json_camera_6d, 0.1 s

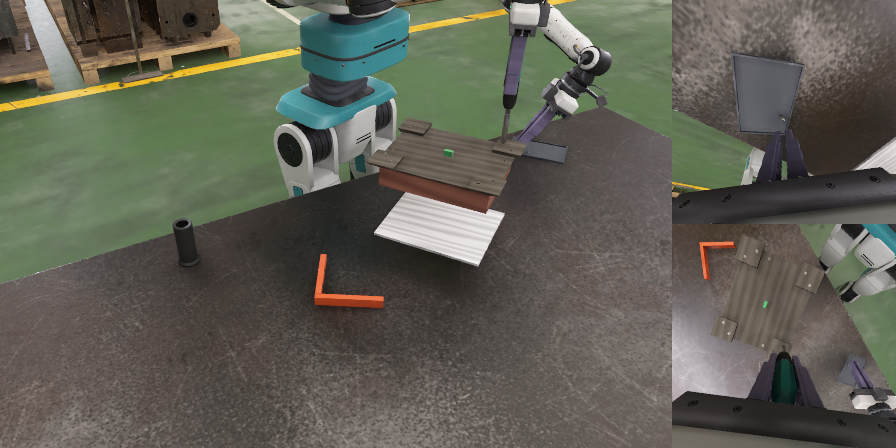R 350 -280 1184, 0 81 59, 23 -58 78, 27. L 502 -226 1584, -50 67 56, -11 59 -80, 8. Base. Camera 802, 0 -81 -59
{"right": {"position": [0.350, -0.280, 1.184], "rotation": [-0.972, -0.136, 0.191, 0.235, -0.575, 0.783], "gripper": 0.027}, "left": {"position": [0.502, -0.226, 1.584], "rotation": [0.860, 0.463, 0.215, -0.114, 0.585, -0.803], "gripper": 0.008}, "base": [0.000, 0.000, 0.000]}

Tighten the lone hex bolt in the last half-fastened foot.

{"right": {"position": [0.352, -0.283, 1.181], "rotation": [-0.972, -0.140, 0.188, 0.235, -0.576, 0.783], "gripper": 0.000}, "left": {"position": [0.502, -0.226, 1.585], "rotation": [0.860, 0.463, 0.215, -0.114, 0.584, -0.803], "gripper": 0.009}, "base": [0.000, 0.000, 0.000]}
